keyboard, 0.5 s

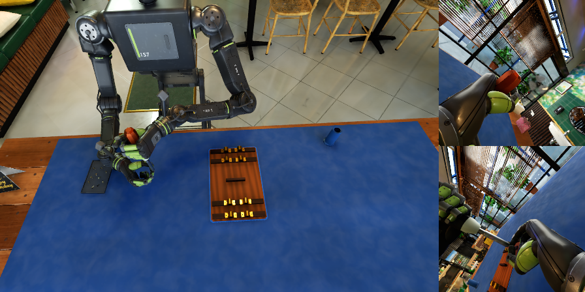R -244 699 339, 99 -7 12, 12 1 -99, 0, tips 17 39 106, 19 52 108, 6 45 64, -11 43 57, -22 41 51. L -320 530 336, -97 -1 -24, -24 17 95, 0, tips 35 -63 103, 20 -37 69, 5 -36 69, -9 -32 65, -22 -30 63. Base. Camera 824, -2 85 53, 100 2 0

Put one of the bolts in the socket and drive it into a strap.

R> thumb 0 0 -1 L> d3 r1 s9 q8 ring -1 0 0
